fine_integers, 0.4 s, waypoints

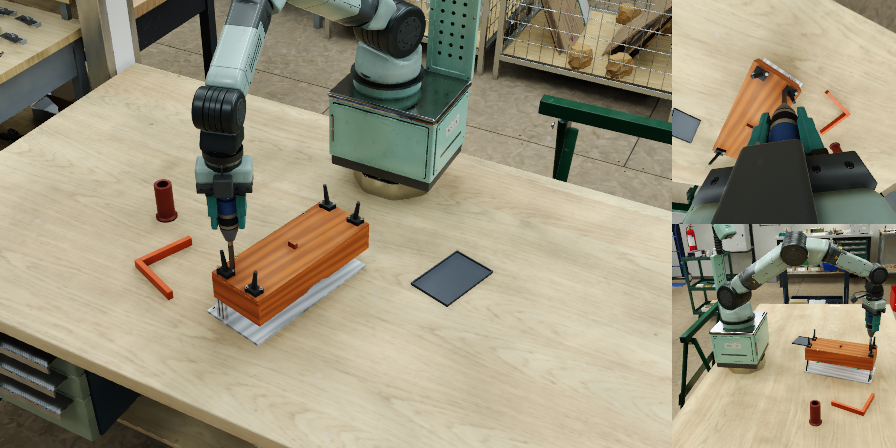R 595 -56 247, 0 0 -100, 50 -87 0, 37. Camera 1664 733 1239, -70 -38 -61, -47 88 0
59456,-5616,24682,-30348,-8117,-79,3692

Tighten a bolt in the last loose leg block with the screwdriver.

59444,-5628,24340,-30330,-8118,-148,2711
